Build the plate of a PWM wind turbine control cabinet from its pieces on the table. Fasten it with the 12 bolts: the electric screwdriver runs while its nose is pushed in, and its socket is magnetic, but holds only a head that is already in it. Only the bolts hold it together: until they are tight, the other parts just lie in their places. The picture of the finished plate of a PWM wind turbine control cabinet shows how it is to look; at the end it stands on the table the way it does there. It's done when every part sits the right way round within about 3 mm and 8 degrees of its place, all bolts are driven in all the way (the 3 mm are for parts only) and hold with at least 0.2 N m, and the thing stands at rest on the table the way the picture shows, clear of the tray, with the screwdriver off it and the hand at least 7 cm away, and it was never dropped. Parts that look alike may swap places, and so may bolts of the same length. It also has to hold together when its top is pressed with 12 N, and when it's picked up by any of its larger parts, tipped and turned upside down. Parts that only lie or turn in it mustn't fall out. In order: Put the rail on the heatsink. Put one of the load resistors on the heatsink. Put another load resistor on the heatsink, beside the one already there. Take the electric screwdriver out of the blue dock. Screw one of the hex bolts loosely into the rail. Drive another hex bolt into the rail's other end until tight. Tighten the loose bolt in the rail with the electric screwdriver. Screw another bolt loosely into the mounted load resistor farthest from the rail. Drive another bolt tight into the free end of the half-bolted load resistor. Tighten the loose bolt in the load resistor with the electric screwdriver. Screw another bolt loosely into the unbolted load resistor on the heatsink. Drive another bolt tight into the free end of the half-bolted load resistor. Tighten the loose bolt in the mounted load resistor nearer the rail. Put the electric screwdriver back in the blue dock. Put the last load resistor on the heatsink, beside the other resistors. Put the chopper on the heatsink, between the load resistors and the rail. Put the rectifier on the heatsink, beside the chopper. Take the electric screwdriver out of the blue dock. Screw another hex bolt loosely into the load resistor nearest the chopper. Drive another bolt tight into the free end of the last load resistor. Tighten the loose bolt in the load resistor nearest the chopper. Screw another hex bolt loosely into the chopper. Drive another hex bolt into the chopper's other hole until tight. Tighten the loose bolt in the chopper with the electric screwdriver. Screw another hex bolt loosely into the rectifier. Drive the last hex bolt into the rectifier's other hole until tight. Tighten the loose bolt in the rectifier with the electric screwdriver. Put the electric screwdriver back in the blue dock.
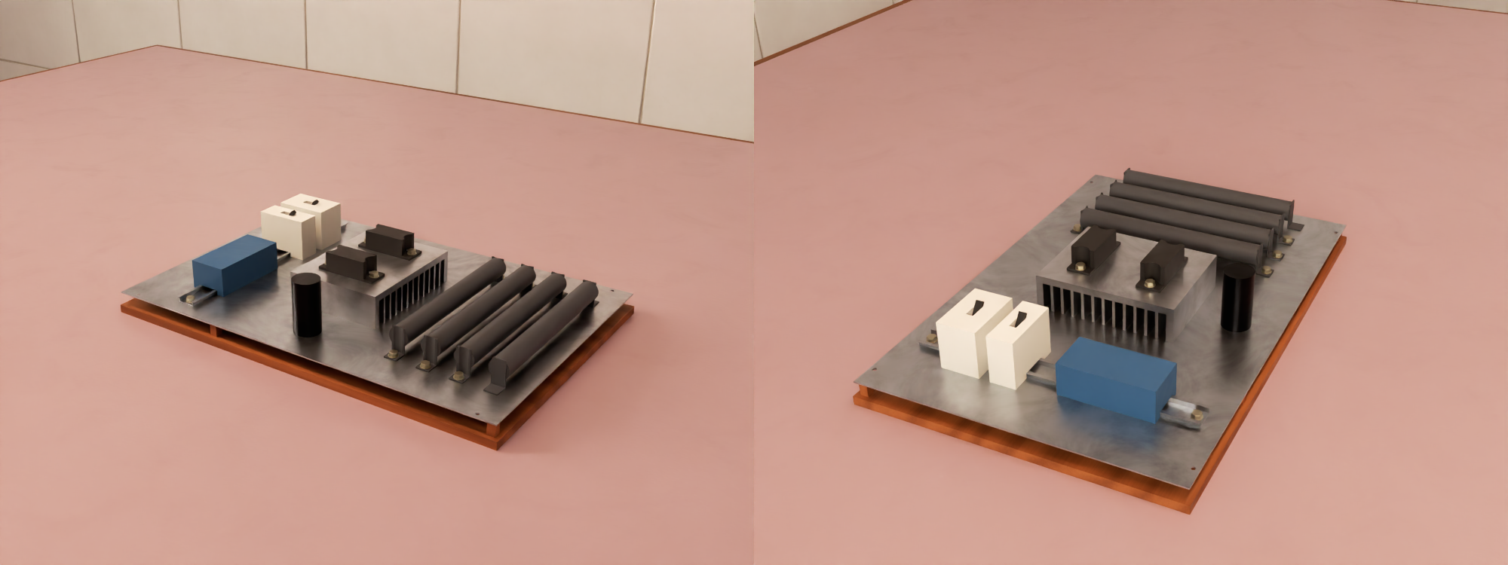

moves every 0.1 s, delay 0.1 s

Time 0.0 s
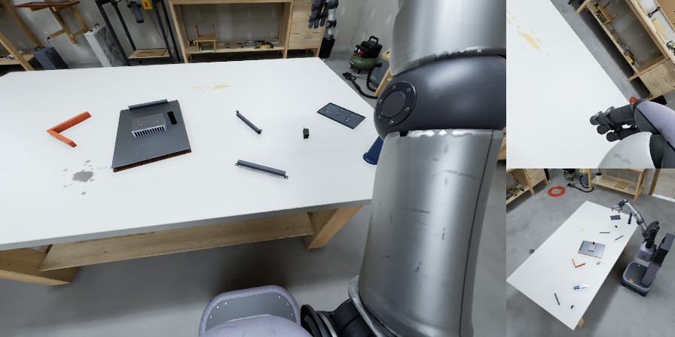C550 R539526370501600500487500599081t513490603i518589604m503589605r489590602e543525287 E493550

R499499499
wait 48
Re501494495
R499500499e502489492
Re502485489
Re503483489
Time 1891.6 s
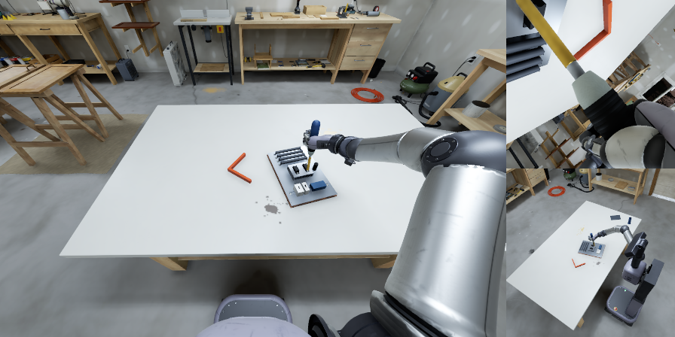C550 R560614388500520598403525495000t514555599i517560605m504533602r490544600e574548289 E500550

R505504524510501506500
R503508513
R501507505
hold
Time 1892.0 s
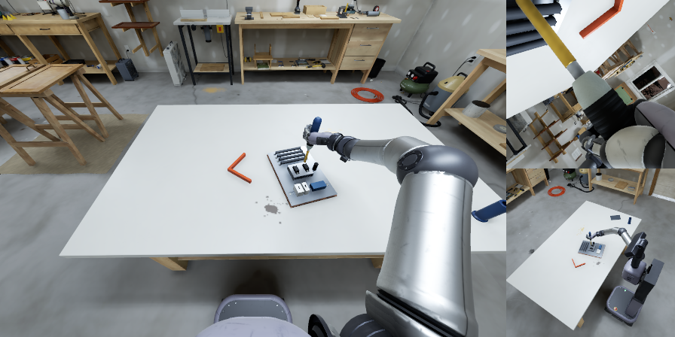C550 R562615395500510599402519498000t514555599i517560605m504533602r490544600e574559294 E500550

R499500499501500500500
R499499499
hold
hold
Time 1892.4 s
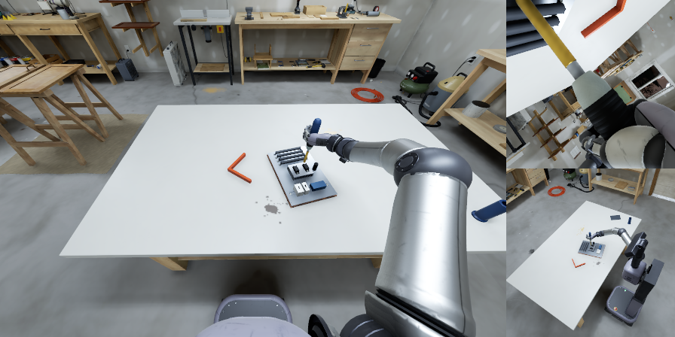C550 R562616396500509600402519498000t514555599i517560605m504533602r490544600e574560295 E500550

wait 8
R499499499
R498500499
R498501498
R499503497
R499503497
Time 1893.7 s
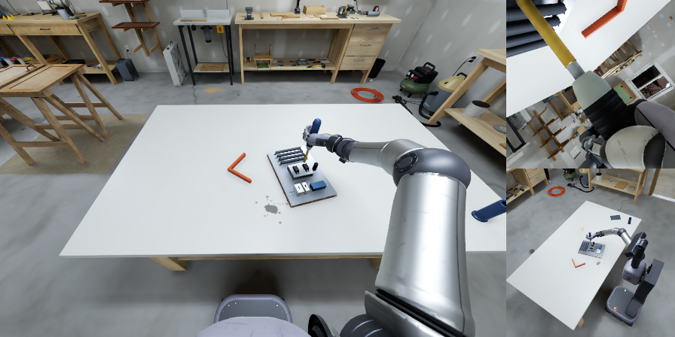C550 R562616396500509600402519498000t514555599i517560605m504533602r490544600e574561295 E500550

R499502497
R499501497
hold
R499499498
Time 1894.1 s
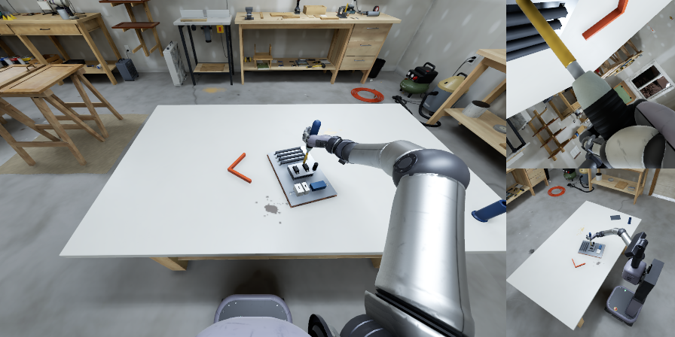C550 R562618395500509600402519498000t514555599i517560605m504533602r490544600e574561295 E500550

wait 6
R499499498
R499501498
R499502498e503504499
R499503499
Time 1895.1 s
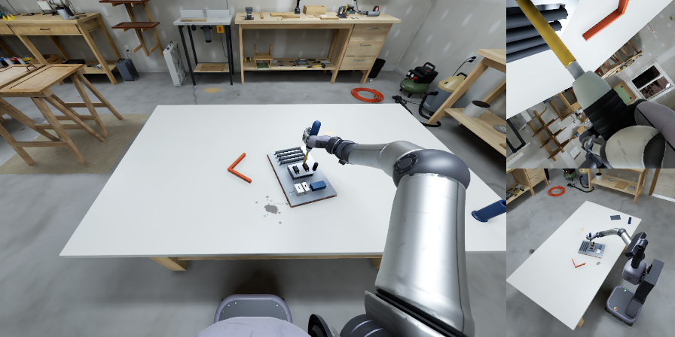C550 R562618395500509600402519498000t514555599i517560605m504533602r490544600e574561295 E500550

R499503500
R499504500
R499505500
R500506500
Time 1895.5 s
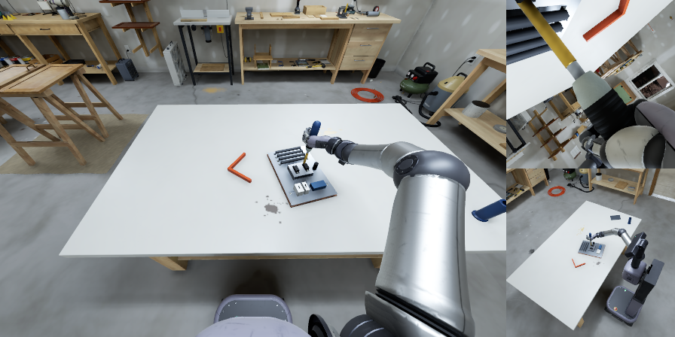C550 R562618395500509600402519498000t514555599i517560605m504533602r490544600e575562295 E500550

R500506501
hold
R500505500
R499505500
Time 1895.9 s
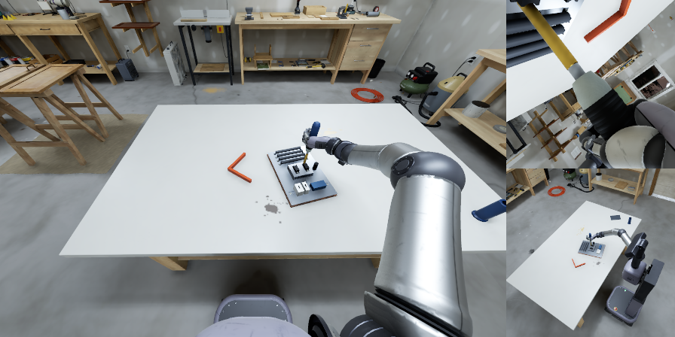C550 R562619396500509600402519498000t514555599i517560605m504533602r490544600e574563296 E500550

R499506500
R499506500
hold
R500506499
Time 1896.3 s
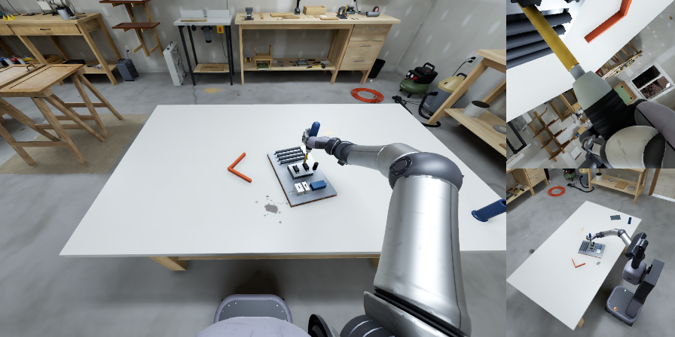C550 R562620396500509600402518498000t514555599i517560605m504533602r490544600e574564296 E500550

hold
hold
R499505500
hold
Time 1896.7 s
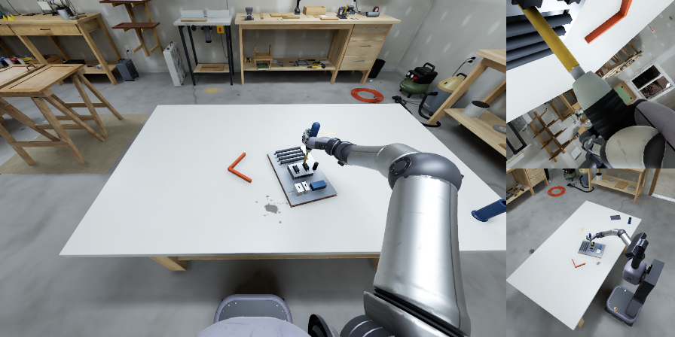C550 R562620396500510600402518498000t514555599i517560605m504533602r490544600e574564296 E500550

hold
hold
hold
hold
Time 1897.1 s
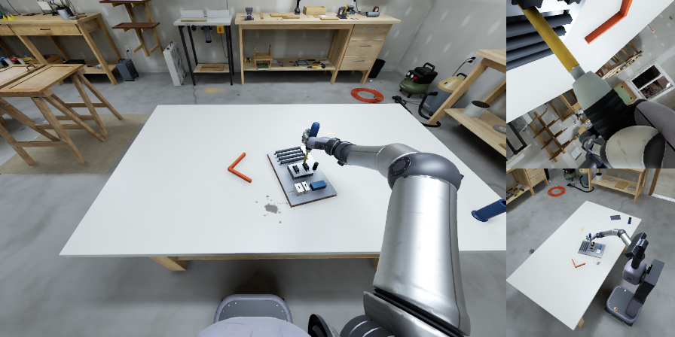C550 R562620396500510600402518498000t514555599i517560605m504533602r490544600e574564296 E500550

hold
hold
hold
hold
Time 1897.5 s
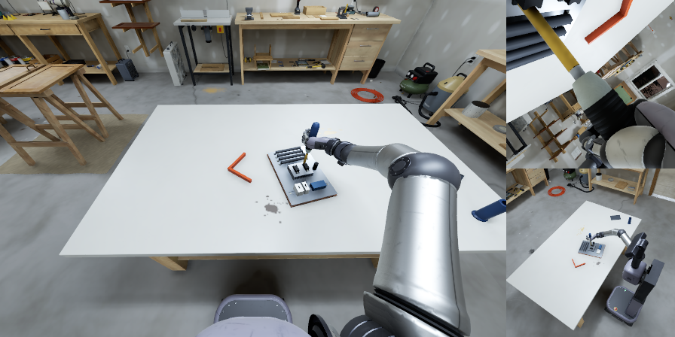C550 R562620396500510600402518498000t514555599i517560605m504533602r490544600e574564296 E500550

hold
hold
hold
hold
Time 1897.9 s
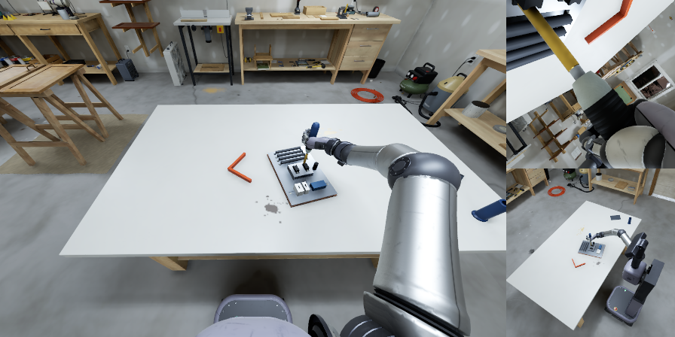C550 R562620396500510600402518498000t514555599i517560605m504533602r490544600e574564296 E500550

hold
hold
hold
hold
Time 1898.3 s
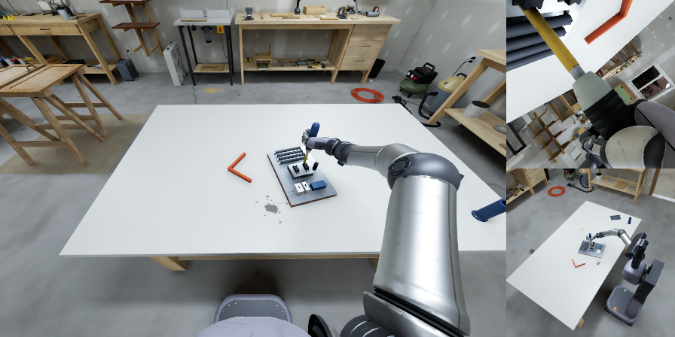C550 R562621396499510600402518498000t514554599i517560605m504533602r490544600e574564296 E500550

hold
hold
hold
hold
